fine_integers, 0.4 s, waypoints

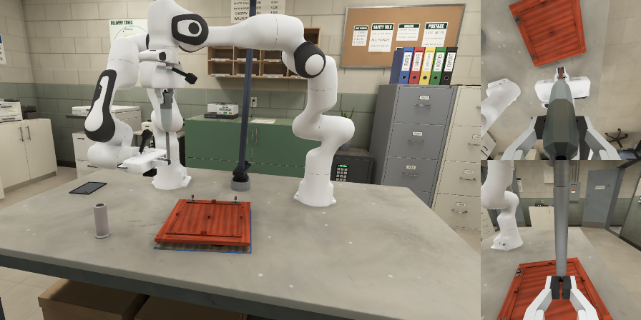R 450 -170 238, 0 100 0, 100 0 0, 3. L 450 -163 449, 0 0 -100, 100 -10 0, 34. Camera 1290 263 494, -95 -20 -25, -21 98 3
44989,-17000,23764,-12112,-12112,-12098,263,44995,-16269,44861,-23254,-21115,-20,3401

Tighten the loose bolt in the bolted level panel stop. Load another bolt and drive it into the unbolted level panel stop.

44999,-17005,23868,-12091,-12083,-12104,533,45167,-16253,44768,-14068,-28075,-47,0
